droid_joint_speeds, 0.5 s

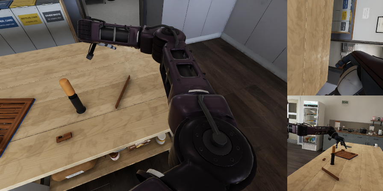R joints 87 53 -86 81 33 -80 21, 610 -421 1025, -6 -72 -69, 100 -8 -1, 51, tips 13 -4 105, 13 83 106, 5 37 62, -8 34 55, -18 33 50. Torso joints 651. Base. Head -51 50. Camera 100 -63 1368, 41 -50 -77, -77 -63 0

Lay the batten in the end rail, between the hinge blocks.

[-0.13, 0.14, 0.11, 0.09, 0.20, 0.19, -0.07, 0.37, 0.000, 0.000, 0.000, 0.000, 0.000, 0.000, 0.000, 0.000, 0.000, 0.000, 0.000, 0.000, 0.000, 0.000, 0.000, 0.021, 0.000, 0.000, 0.000, 0.00, 0.00]
